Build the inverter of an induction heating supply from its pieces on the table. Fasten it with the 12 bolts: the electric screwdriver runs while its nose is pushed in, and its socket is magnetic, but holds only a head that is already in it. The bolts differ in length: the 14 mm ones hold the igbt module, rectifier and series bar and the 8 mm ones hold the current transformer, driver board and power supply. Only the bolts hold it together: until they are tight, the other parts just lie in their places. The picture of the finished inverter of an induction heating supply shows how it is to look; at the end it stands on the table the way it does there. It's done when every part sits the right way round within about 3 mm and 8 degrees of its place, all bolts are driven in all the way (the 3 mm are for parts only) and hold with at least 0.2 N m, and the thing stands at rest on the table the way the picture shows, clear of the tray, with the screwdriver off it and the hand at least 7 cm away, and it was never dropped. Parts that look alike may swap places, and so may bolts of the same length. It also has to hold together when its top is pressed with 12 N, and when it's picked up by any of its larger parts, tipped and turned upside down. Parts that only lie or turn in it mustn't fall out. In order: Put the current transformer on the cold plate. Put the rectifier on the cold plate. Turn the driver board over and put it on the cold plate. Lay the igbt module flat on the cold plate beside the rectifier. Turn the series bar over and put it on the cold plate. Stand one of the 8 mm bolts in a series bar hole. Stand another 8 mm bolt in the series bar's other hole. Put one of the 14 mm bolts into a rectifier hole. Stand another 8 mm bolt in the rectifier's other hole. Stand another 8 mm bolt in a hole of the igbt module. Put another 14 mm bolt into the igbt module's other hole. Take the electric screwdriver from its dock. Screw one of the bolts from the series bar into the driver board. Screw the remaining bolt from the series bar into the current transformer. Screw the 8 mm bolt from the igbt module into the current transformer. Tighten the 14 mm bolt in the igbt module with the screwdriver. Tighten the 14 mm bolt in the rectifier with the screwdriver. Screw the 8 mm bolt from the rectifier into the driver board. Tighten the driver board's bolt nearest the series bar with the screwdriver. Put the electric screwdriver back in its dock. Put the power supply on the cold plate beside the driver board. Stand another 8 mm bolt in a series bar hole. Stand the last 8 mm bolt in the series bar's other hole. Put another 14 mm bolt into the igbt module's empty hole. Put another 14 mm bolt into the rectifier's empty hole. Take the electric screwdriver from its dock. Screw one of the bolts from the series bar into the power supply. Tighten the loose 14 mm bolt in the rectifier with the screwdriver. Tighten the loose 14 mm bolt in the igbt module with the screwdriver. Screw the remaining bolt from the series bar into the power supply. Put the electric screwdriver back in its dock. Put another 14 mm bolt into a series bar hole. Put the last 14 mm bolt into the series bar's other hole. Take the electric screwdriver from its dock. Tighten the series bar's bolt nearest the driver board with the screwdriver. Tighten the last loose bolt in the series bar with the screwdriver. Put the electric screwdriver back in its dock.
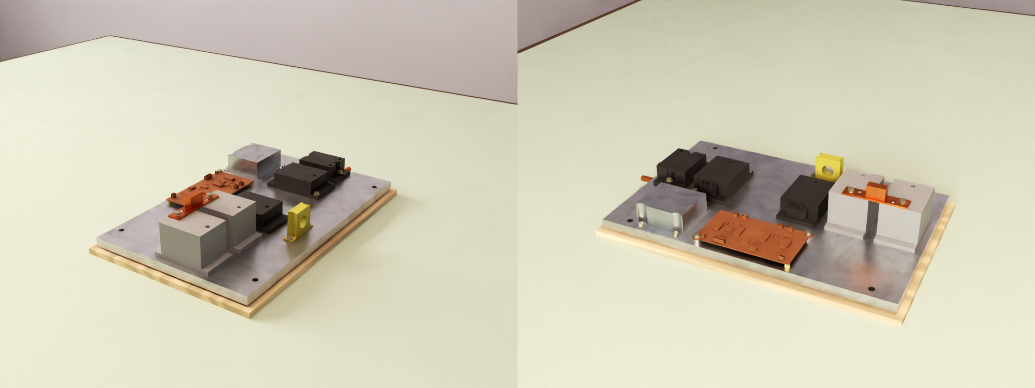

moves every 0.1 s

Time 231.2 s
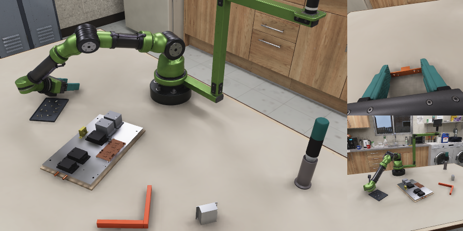C536 R393682561548544576584500446060e428611516

hold
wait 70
R500501499499500500514
R500501499499500500507
hold
R500501500
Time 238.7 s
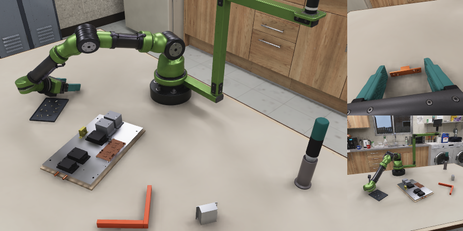C536 R392682561548545576585500447069e428611516

hold
R499494499499500501500
R498486496498500501500
R498484496495500503500
R499488498490500506500
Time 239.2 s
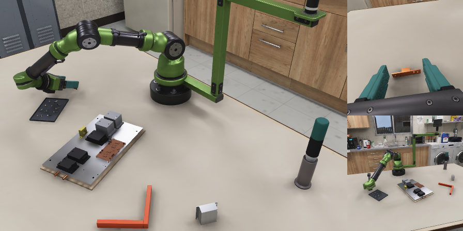C536 R392678560546549574585500447067e430606516

R500492501487500509505
R501494502486500510504
R501495502485500509500
R501496502485500509500
R501497502486501510500
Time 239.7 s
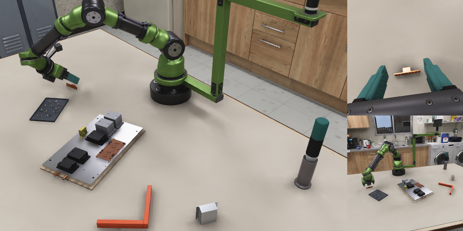C536 R392675561536573558585500447071e436589525

R501498502486501510500
R501499502485500509500
R501499501485500509504
R501499502485500509500
R501499502485500510500
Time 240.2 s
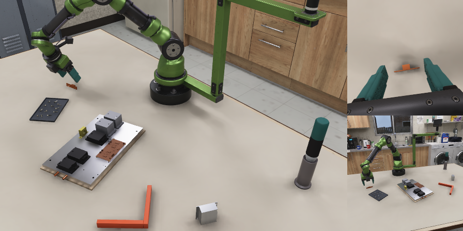C536 R393674562522591535584500446076e443576536

R501500502485500509500
R501501501485500509500
R501502501486500509500
R501502501486500510500
R500503501486500509500
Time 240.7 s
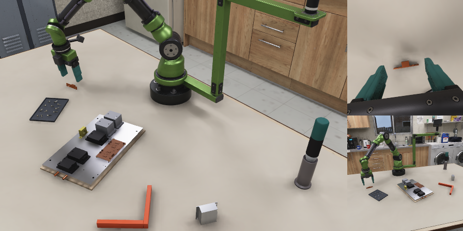C536 R393675563505600509584501446075e450569547

R500505502487500508500
R500509501491500506500
R501512500496500503500
R501510499
R500505500499500500500
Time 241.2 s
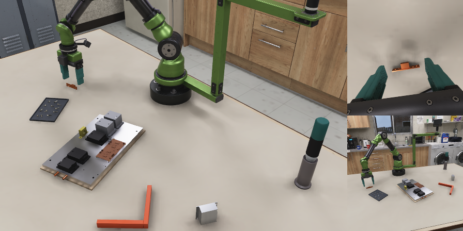C536 R394679563496600495584501446075e451569553

hold
R500500500
hold
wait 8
R500502500
R500508500500499499500
